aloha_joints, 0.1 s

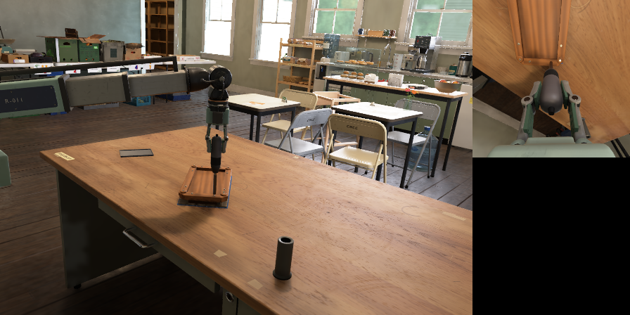R joints 31 97 149 149 0 -97 101, 691 -391 208, 0 -1 -100, 74 -67 1, 34. Torso joints 610. Base. Camera -147 -1303 578, 68 66 -31, 71 -70 6
[0.545, 1.696, 0.149, 0.149, -0.006, -1.695, 1.758, 0.36, 0.610, 0.000, 0.000, 0.000]

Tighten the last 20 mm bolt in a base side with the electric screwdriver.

[0.545, 1.686, 0.149, 0.149, -0.005, -1.691, 1.759, 0.25, 0.610, 0.000, 0.000, 0.000]
